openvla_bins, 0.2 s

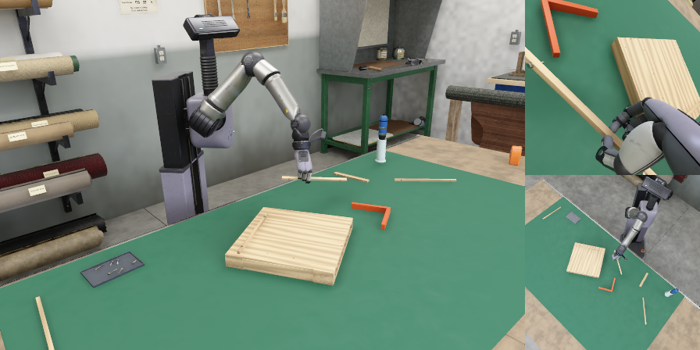R 154 17 1465, 2 72 69, 7 69 -72, 0, tips 15 31 90, 16 48 91, 5 37 53, -9 36 46. Base. Camera 654, -4 -93 -37

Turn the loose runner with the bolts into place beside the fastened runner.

128 128 128 128 128 128 0 128 128 128 128 128 128 128 128 128 128 128 128 128 129 124
